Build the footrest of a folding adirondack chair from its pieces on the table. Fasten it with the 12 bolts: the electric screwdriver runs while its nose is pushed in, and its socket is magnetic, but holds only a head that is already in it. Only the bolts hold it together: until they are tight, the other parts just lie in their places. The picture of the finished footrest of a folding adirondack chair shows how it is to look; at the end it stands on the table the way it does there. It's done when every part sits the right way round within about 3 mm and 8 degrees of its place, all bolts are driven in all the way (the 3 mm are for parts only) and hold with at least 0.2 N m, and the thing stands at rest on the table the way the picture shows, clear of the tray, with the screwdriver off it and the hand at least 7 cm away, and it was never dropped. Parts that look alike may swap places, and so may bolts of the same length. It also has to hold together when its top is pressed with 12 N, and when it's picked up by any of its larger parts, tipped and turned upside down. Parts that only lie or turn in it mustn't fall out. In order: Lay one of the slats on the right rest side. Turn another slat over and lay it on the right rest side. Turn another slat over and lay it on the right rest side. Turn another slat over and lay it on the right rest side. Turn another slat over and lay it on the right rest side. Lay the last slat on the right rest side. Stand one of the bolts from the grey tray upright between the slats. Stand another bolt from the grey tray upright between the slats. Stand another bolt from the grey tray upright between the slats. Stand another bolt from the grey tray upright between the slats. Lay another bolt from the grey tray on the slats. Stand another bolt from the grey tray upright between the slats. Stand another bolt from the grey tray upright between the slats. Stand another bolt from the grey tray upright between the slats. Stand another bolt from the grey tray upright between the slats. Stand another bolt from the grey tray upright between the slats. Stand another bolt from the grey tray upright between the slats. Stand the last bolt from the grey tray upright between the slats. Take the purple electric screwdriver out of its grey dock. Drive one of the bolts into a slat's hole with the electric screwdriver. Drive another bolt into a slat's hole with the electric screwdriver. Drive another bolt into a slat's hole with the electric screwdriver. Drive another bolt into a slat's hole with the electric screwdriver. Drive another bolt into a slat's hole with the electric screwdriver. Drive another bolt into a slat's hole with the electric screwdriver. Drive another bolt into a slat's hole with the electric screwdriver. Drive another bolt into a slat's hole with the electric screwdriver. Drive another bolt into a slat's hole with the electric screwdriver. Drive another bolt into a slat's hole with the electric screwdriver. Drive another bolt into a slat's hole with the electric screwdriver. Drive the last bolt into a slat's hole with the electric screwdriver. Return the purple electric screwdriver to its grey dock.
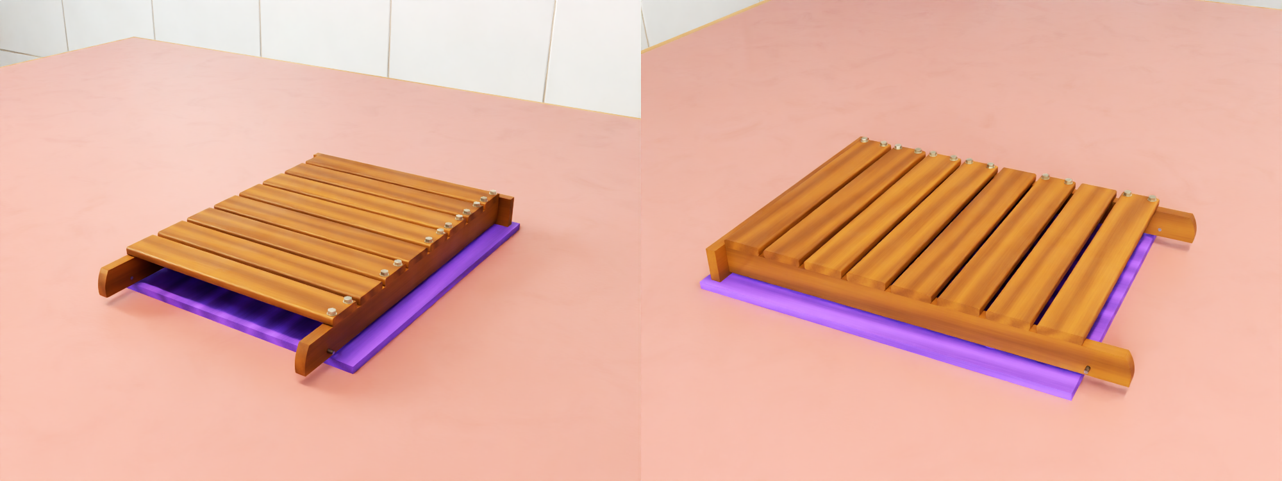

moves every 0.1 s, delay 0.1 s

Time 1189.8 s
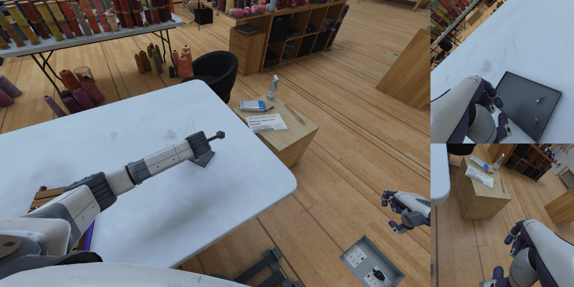C549 R628641297500600500521500598027t516518607i516576607m506544575r490540566l479539559e619601191 L474663369500600499548499412001t518464605i518441606m507456572r490460564l479461558e418614300 E512549

L505501499500524500500t499503502i499497502m499500502r500500502l500500502
L504501499500524500500r500500502l500500502
L504501499500525499500t500504502
L504501500500525499500t500501501m500500502r500500502l500500501
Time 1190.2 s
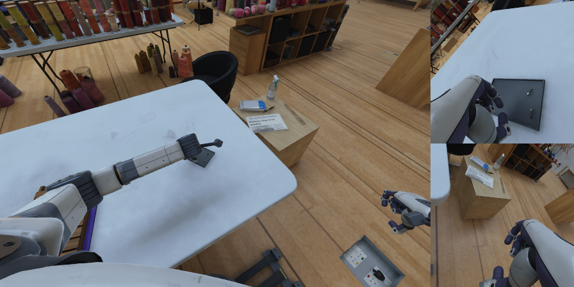C549 R628641297500600500521500598027t516518607i516576607m506544575r490540566l479539559e619601191 L476664368499600499516500401002t517465606i518440608m506456573r490460565l479461558e410610299 E512549

L504500500500525499500
L504501500500525500500l500500501e484486502
L504501500500524500500
L503501500500524499500
